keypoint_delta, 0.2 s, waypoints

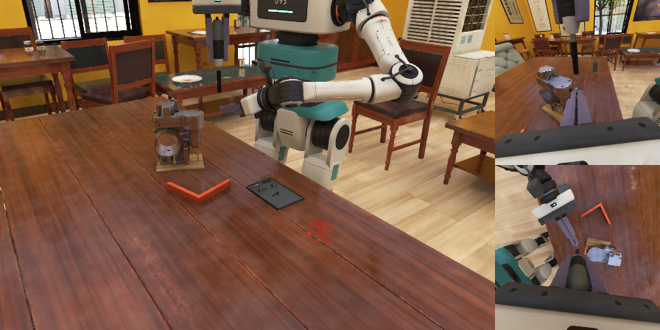R -84 207 1131, 1 100 0, -98 0 -22, 30. L -65 360 1112, -68 37 63, 65 -7 75, 3. Base. Camera 553, 0 44 90, 100 -1 0

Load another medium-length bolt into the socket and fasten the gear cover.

R500499500470500494529500507 L494498509492489498497486505 B500500500
